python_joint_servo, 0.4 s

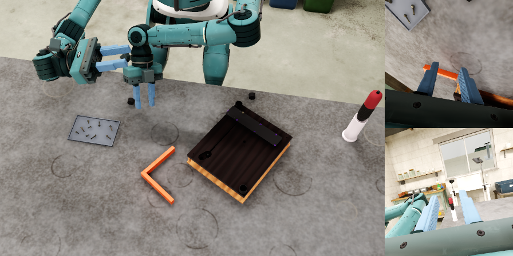R joints 67 18 -28 65 -45 70 -60, 565 -45 1138, -8 96 26, 100 9 0, 35. L joints 99 4 -102 97 -117 87 -42, 490 -40 848, 57 11 -81, -58 76 -30, 35. Torso joints 257. Base. Camera 1177 222 1830, -53 -9 -84, -17 99 0
right.servo_j([1.178, 0.318, -0.486, 1.139, -0.781, 1.223, -1.050])
right.gripper.move(0.035)
left.servo_j([1.735, 0.065, -1.783, 1.694, -2.044, 1.511, -0.734])
left.gripper.move(0.035)
torso.move(0.257)
base.move(0.000, 0.000, 0.000)

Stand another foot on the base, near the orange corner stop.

right.servo_j([1.176, 0.318, -0.485, 1.141, -0.781, 1.221, -1.050])
left.servo_j([1.783, -0.075, -1.825, 1.736, -2.033, 1.479, -1.056])
